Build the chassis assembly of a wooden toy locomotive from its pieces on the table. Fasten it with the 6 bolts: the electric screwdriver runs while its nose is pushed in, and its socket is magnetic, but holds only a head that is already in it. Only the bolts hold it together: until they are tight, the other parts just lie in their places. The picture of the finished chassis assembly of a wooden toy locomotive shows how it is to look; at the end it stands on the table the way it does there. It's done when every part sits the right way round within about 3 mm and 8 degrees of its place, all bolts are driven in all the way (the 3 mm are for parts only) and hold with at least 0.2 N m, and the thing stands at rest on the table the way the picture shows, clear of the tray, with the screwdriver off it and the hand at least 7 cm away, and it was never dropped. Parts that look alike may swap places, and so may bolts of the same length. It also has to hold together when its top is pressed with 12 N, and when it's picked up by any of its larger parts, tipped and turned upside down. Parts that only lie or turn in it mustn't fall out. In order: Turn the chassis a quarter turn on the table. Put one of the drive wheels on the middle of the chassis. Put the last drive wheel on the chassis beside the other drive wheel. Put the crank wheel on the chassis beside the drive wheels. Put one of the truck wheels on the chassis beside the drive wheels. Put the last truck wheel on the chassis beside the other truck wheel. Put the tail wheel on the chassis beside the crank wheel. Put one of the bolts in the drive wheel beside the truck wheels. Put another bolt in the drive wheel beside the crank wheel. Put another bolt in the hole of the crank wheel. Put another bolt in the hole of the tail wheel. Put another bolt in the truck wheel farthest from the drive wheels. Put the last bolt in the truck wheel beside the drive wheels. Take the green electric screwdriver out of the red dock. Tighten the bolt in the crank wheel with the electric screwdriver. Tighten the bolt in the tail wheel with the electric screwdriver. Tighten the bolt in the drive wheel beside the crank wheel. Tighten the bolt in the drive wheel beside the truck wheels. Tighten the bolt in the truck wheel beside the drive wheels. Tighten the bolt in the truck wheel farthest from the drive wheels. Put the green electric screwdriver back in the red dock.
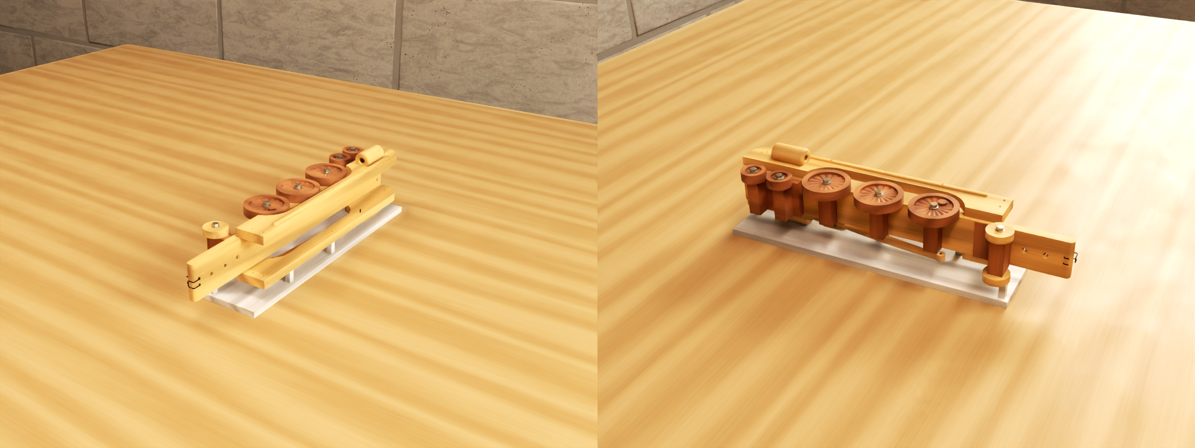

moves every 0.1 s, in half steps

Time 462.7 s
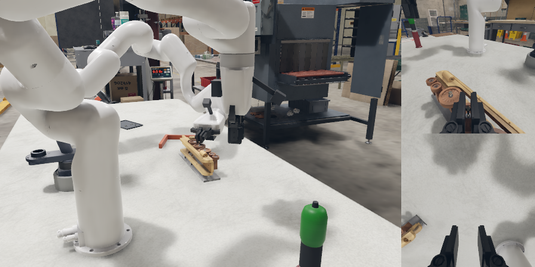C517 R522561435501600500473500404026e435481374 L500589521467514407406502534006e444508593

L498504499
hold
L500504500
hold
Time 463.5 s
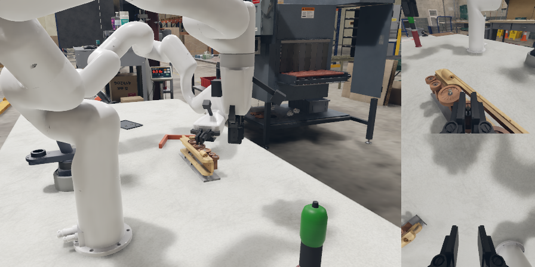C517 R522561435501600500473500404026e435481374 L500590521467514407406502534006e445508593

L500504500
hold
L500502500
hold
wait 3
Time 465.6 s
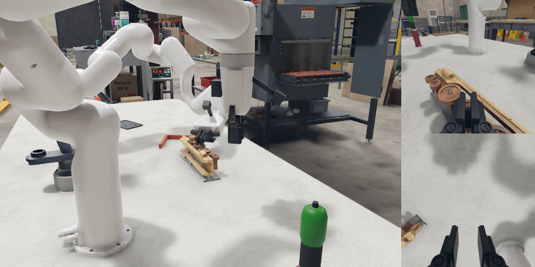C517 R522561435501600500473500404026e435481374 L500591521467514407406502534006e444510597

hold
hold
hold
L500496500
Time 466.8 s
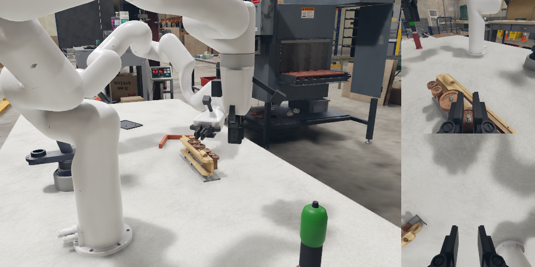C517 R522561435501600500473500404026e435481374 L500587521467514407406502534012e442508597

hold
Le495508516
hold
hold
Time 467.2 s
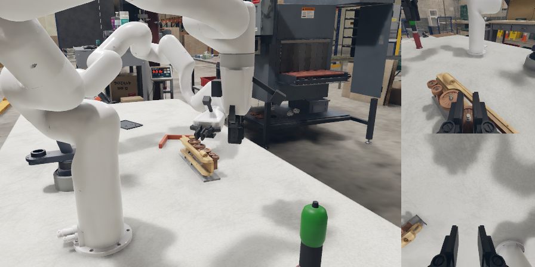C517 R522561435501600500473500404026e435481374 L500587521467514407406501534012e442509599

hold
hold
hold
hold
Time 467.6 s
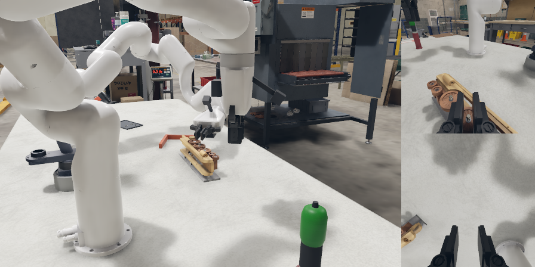C517 R522561435501600500473500404026e435481374 L500587521467514407406502534012e442509599

hold
hold
hold
hold
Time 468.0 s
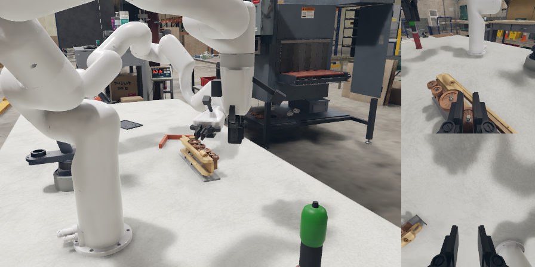C517 R522561435501600500473500404026e435481374 L500587521467514407406502534012e442509599

hold
hold
hold
hold
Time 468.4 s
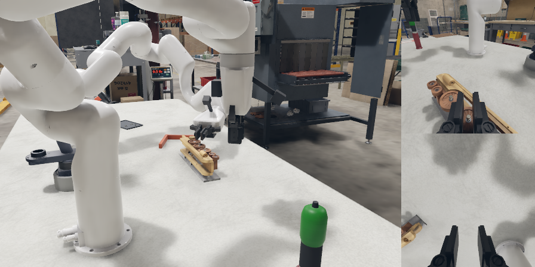C517 R522561435501600500473500404026e435481374 L500587521467514407406502534012e442509599

hold
hold
hold
hold
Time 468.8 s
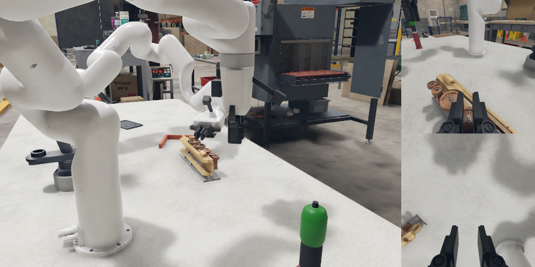C517 R522561435501600500473500404026e435481374 L500587521467514407406502534012e442509599

hold
hold
hold
hold
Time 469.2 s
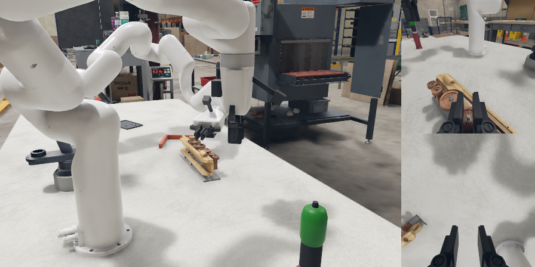C517 R522561435501600500473500404026e435481374 L500587521467514407406502534012e442509599

hold
hold
hold
hold
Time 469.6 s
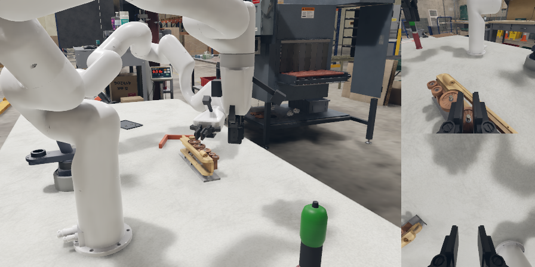C517 R522561435501600500473500404026e435481374 L500587521467514407406502534012e442509599

hold
hold
hold
hold
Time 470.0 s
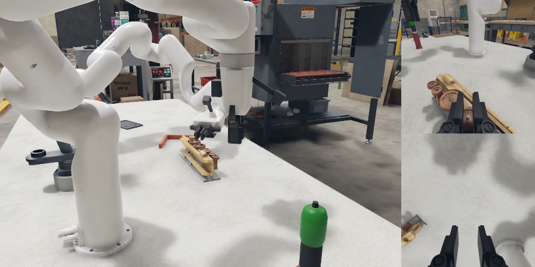C517 R522561435501600500473500404026e435481374 L500587521467514407406502534012e442509599

hold
hold
hold
hold
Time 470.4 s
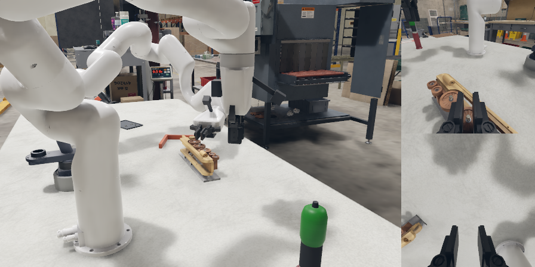C517 R522561435501600500473500404026e435481374 L500587521467514407406502534012e442509599

L499496502
L498492503502500501500
L489486514508498506500
L480482530515496514500
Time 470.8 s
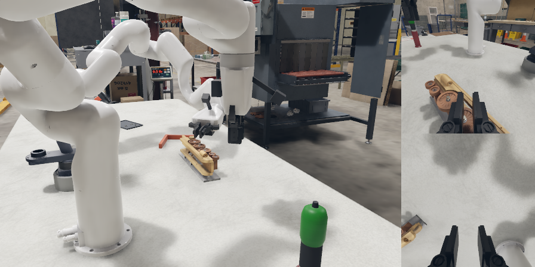C517 R522561435501600500473500404026e435481374 L498585523467517407406497533012e440507598

L469480552526494522500
L453482567536490529500
L443484580544486535500
L441492586544482538500
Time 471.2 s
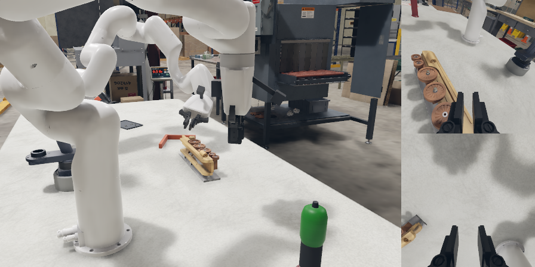C517 R522561435501600500473500404026e435481374 L488581538469534411407469520012e429492594

L443494590545480536500
L442496594545476536505
L441498593544474535500
L438504596544470535500
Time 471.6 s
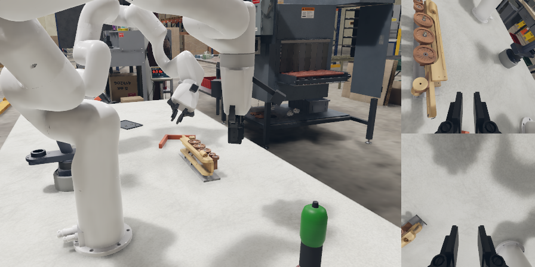C517 R522561435501600500473500404026e435481374 L476581557474554420418444489017e415480585

L440506595543468532500
L442506594543466529500
L442504594544464528500
L442502594543462527500
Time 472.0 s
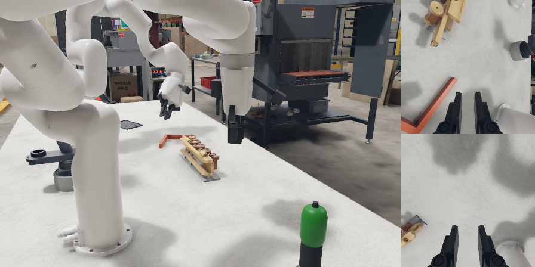C517 R522561435501600500473500404026e435481374 L464582577480572434439438451017e403474575

L442502591539460524500
L441502593539458521500
L442500594540454520500
L444498595538452516500
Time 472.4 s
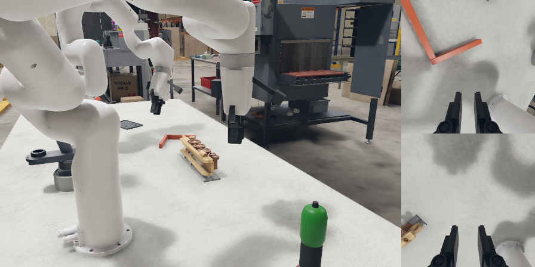C517 R522561435501600500473500404026e435481374 L452582597487586451469449420017e394472567

L442502599538452513500
L440506600536450512500
L441506596536448509500
L442506591535448506500
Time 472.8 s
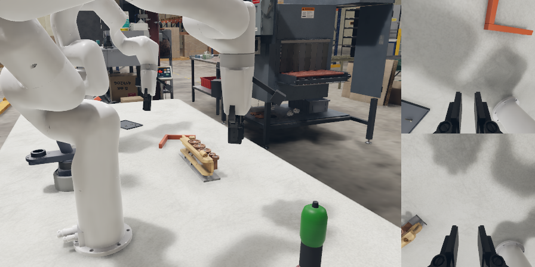C517 R522561435501600500473500404026e435481374 L439583617495595470506471405017e389472560

L441506593535446503500
L443512590530446500500e500502483
L444520593530444497500
L444532588529444494500
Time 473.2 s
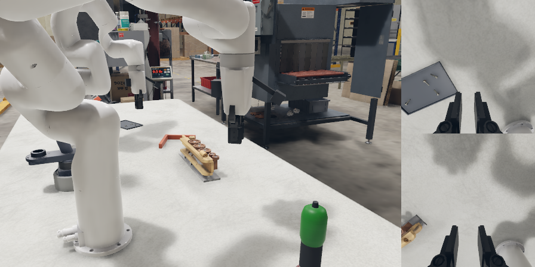C517 R522561435501600500473500404026e435481374 L427586636504600491544490411017e388472557

L450542580529446491500
L454552575527448490500
L461556566523454489500
L470552550518464489500
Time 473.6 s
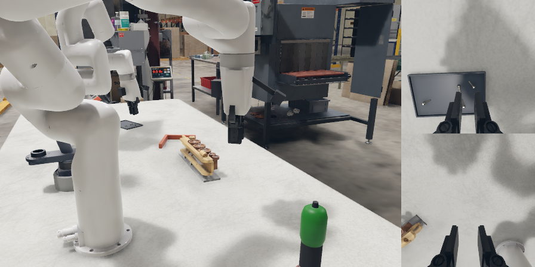C517 R522561435501600500473500404026e435481374 L418596651510599509572499431017e390472566

L482538531513478492500
L490526517508488496500
L498514509
hold
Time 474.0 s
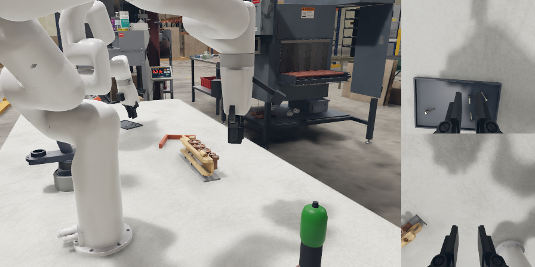C517 R522561435501600500473500404026e435481374 L416601654512598515578499437017e391472573

hold
hold
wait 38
L500500500500500500495
L501504498
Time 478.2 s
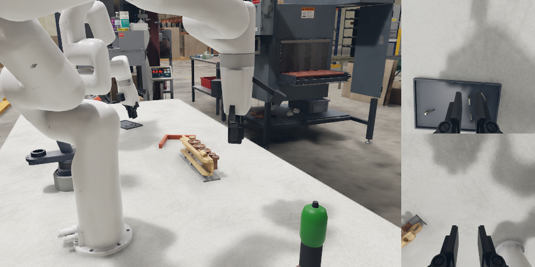C517 R522561435501600500473500404026e435481374 L416601654512598515578500437016e391472573

L501510498
L501520498499498502500
L501524498
L503524500500498500500
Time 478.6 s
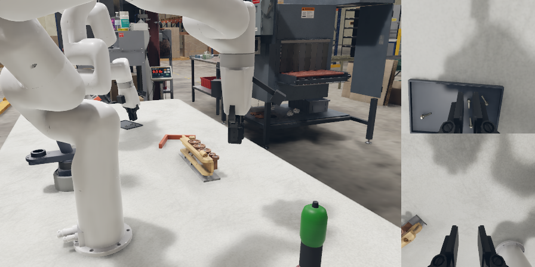C517 R522561435501600500473500404026e435481374 L416604654512598515578500438012e392473576

L501522498
L500516500500498500500
L500508500
hold
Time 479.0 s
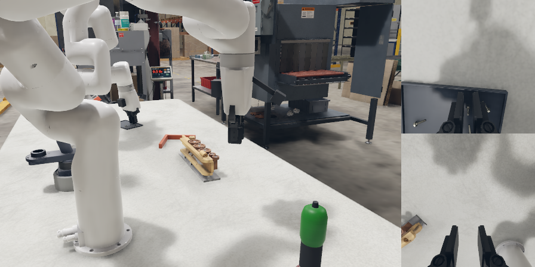C517 R522561435501600500473500404026e435481374 L416608654512598515579500439012e393474580

hold
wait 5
L500502500
hold
L500504500
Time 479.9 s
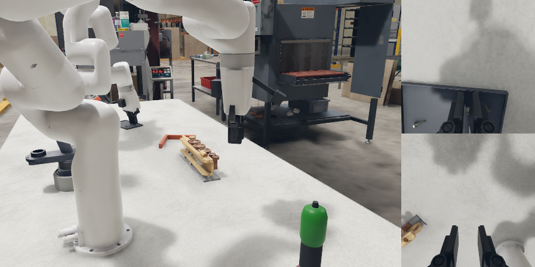C517 R522561435501600500473500404026e435481374 L416608654512598515579500439012e393474580

hold
L500504500
hold
L501504498
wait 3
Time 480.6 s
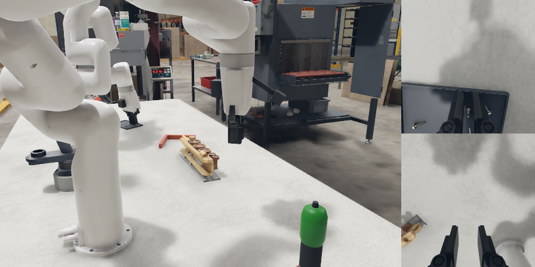C517 R522561435501600500473500404026e435481374 L416608654511598515579500439012e393474581

hold
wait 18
L501502498500500500494
hold
hold
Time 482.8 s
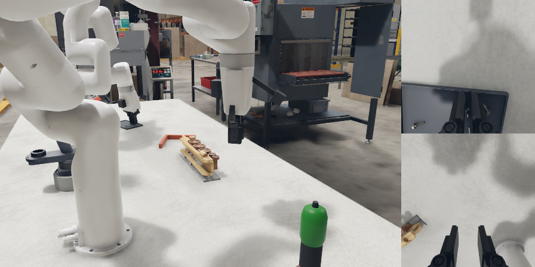C517 R522561435501600500473500404026e435481374 L417608654511598515579500439007e393474581

hold
L500500500
hold
hold
hold
L500502500
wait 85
L498498499
L498494499
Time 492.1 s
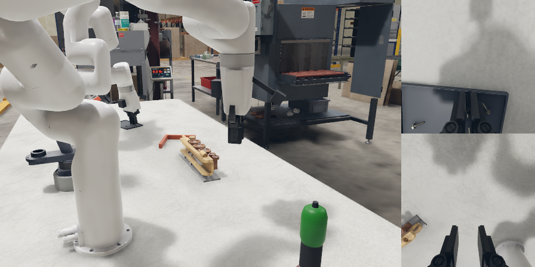C517 R522561435501600500473500404026e435481374 L417608654511598515579500439006e393474581

L502480497500502500500
L508464493496508502500
L515450484492518504500
L521440471486530509500
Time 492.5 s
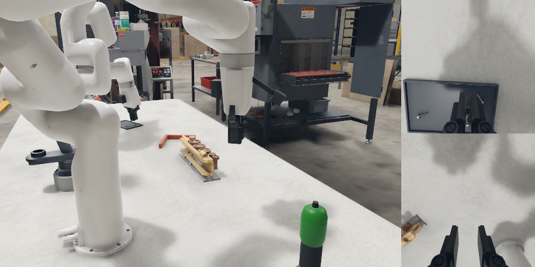C517 R522561435501600500473500404026e435481374 L418602652511599512575500434006e391472573

L533432452477542511500
L541432438472552511500
L548442426467558508500
L556450415464562505500
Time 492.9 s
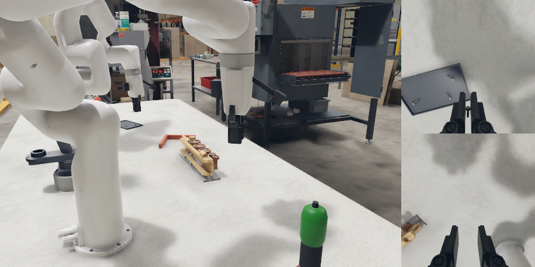C517 R522561435501600500473500404026e435481374 L424590642505600495553493415006e389472562

L558466409462560501500
L559478407462558497500
L560486405460558493500
L559490404458558489500
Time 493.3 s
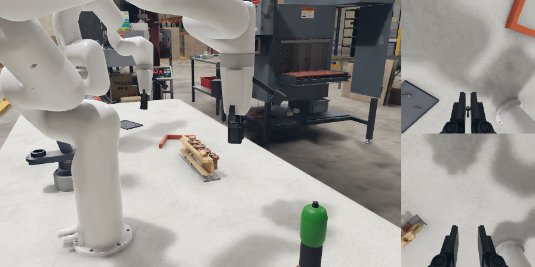C517 R522561435501600500473500404026e435481374 L436583623497595470514470406006e390472563

L559492404456556485500
L560496403456554482500
L563498402455550479500
L564500400455548477500
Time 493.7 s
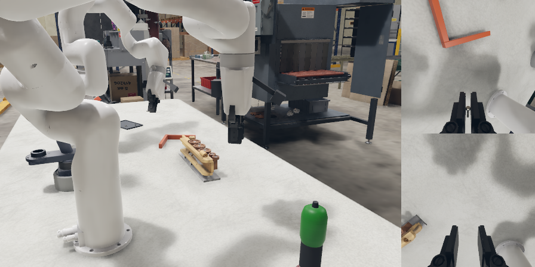C517 R522561435501600500473500404026e435481374 L450582601489581443469443424006e396472571

L566498402453546473500
L567496400451544469500
L566496402451540466500
L564496403452536464500e549528554
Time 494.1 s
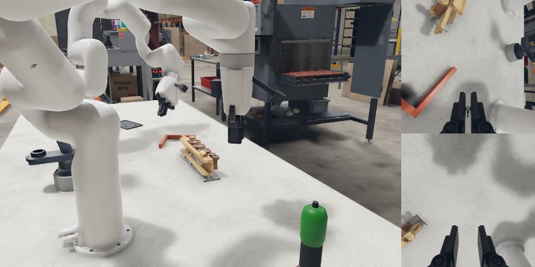C517 R522561435501600500473500404026e435481374 L463581581482563424437434460006e406476581

L566498402450534463500
L566498407450530460500
L565498409451524459500
L565498409449520457500
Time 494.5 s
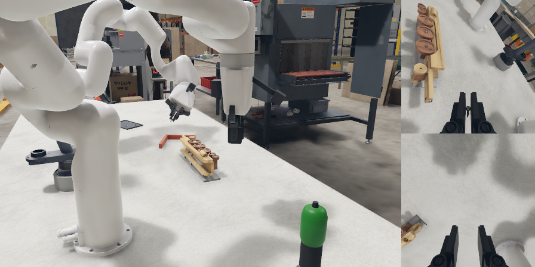C517 R522561435501600500473500404026e435481374 L477580561477539411415448499006e417484592

L565498409448518456500
L565498406448514456500
L562502414452510457500
L555512426459504462500
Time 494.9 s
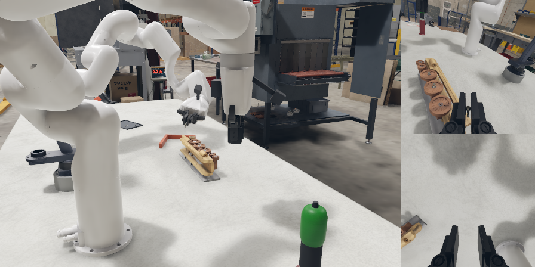C517 R522561435501600500473500404026e435481374 L490580542474513404405480523006e430498601

L543520442467502471500
L527522460477500481500
L513520480488498489500
L505518494
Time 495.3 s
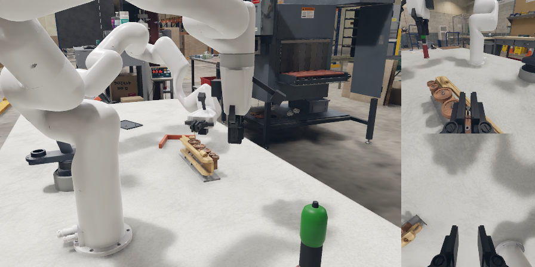C517 R522561435501600500473500404026e435481374 L496584533474500403403500526006e437510605

L501510498
L500506500
hold
hold
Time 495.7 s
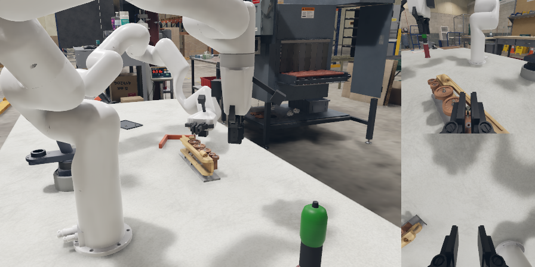C517 R522561435501600500473500404026e435481374 L496585533474500403403500526006e438510605

hold
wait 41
L500502500
L500504500499500502500
L500510500
